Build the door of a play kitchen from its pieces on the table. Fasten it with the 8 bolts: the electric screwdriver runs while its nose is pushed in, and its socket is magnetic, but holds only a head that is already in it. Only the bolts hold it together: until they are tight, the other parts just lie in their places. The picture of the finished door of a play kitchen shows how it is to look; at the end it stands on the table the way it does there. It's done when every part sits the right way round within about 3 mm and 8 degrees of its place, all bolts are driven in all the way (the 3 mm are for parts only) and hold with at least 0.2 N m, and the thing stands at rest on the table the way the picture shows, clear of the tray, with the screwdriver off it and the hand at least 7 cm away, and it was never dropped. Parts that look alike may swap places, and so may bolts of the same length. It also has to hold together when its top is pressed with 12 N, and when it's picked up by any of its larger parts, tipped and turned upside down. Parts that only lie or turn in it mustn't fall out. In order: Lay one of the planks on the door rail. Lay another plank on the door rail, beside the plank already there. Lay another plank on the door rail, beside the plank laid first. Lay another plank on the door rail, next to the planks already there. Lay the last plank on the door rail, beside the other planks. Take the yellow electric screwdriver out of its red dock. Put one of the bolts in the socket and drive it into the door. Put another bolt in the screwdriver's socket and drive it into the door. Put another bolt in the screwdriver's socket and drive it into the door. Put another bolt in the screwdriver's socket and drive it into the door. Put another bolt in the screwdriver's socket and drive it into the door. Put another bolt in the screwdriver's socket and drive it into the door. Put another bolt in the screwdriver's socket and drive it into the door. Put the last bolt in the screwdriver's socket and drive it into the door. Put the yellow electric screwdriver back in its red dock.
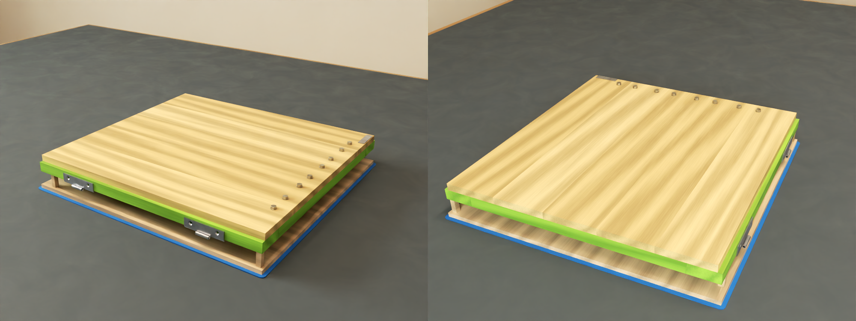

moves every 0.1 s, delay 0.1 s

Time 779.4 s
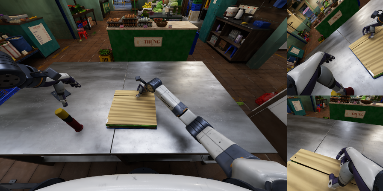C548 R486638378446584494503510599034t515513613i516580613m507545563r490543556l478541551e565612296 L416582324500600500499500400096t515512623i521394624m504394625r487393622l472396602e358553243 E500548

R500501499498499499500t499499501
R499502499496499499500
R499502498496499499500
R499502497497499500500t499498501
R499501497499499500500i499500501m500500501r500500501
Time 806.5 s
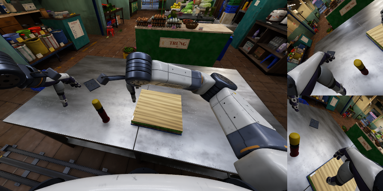C548 R485587330500600499475500597069t515505625i524589625m506589625r490540566l479539560e564567320 L416582324500600500499500400096t515512623i521394624m504394625r487393622l472396602e355553240 E500548

B510537560
B509529549
B508520536
B505511521
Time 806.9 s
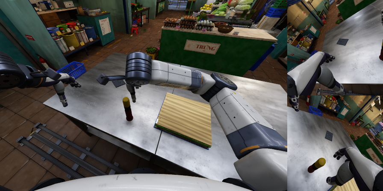C548 R485587330500600499475501597069t515505625i524589625m506589625r490540566l479539560e568566319 L417582324500600500499500400096t515512623i521394624m504394625r487393622l472396602e358553242 E500548

hold
hold
hold
hold
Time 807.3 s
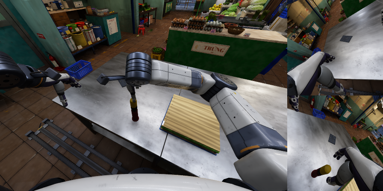C548 R485587330500600500475500597069t515505625i524589625m506589625r490540566l479539560e569566318 L417582324500600500499500400096t515512623i521394624m504394625r487393622l472396602e358553243 E500548

hold
hold
hold
hold
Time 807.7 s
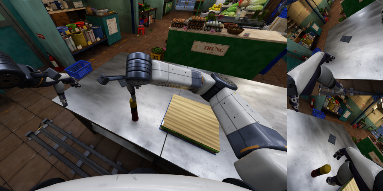C548 R485587330500600500475500597069t515505625i524589625m506589625r490540566l479539560e569567317 L417582324500600500499500400096t515512623i521394624m504394625r487393622l472396602e358553243 E500548

hold
hold
hold
hold
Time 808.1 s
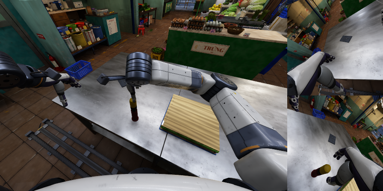C548 R485587330500600500475500597069t515505625i524589625m506589625r490540566l479539560e569567318 L417582324500600500499500400096t515512623i521394624m504394625r487393622l472396602e358553243 E500548

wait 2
R500501500
R499507499e503496500
R498513498e504493500
R498510498
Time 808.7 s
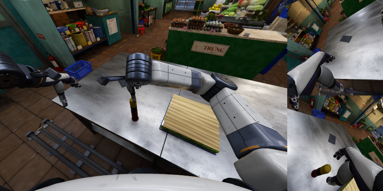C548 R485589329500600500475500597069t515505625i524589625m506589625r490540566l479539560e570565318 L417582324500600500499500400096t515512623i521394624m504394625r487393622l472396602e358553243 E500548

hold
hold
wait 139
R500501500
R501505501
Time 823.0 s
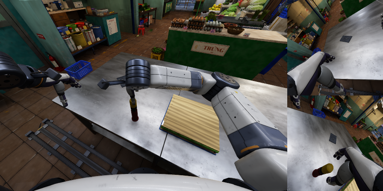C548 R484591329500600500475500597069t515505625i524589625m506589625r490540566l479539560e570565318 L417582324500600500499500400096t515512623i521394624m504394625r487393622l472396602e358553243 E500548

R501510502500500501500
R501516501
R501521500
R500525500e505511497
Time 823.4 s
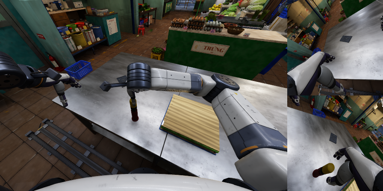C548 R485596329499600500475500597069t515505625i524589625m506589625r490540566l479539560e572569317 L416582324500600500499500400096t515512623i521394624m504394625r487393622l472396602e358553243 E500548

R500526501
R500527501
R501527501
R501525500
